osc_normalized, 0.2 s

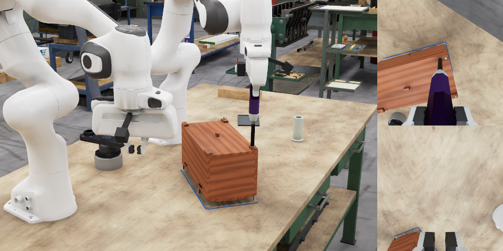R 440 -460 299, 0 0 -100, -96 -29 0, 11. L 559 -15 353, 1 1 -100, 48 -88 0, 29. Camera 1131 -1455 757, -46 83 -32, 88 48 -1

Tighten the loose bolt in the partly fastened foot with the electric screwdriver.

[0.000, 0.000, 0.000, 0.000, 0.000, 0.000, 0.72, 0.000, 0.000, 0.000, 0.000, 0.000, 0.000, 0.56]
